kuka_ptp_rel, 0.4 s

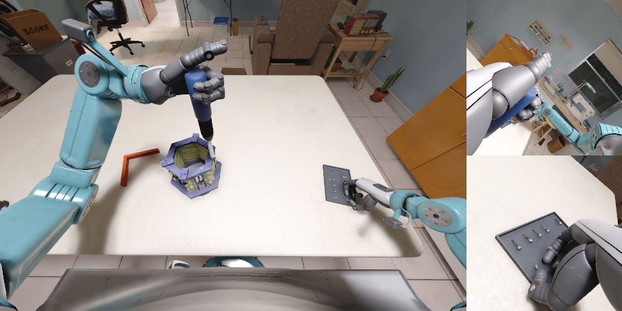R joints -30 45 26 123 58 -53 3, 351 -392 0, -2 15 -99, 100 10 0, 4, tips 18 33 107, 18 61 108, 7 44 74. L joints 51 27 -24 114 120 -69 51, 366 29 381, -77 -63 1, -63 77 5, 0, tips 66 -94 79, 21 -45 80, 5 -41 77. Torso joints 243. Base. Head 0 55. Camera 167 0 526, 57 0 -82, 0 -100 0

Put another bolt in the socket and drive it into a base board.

R: PTP_REL {A1 1.18, A2 0.35, A3 -1.01, A4 -0.49, A5 -0.43, A6 -0.11, A7 0.51}
R: GRIP(4.8)
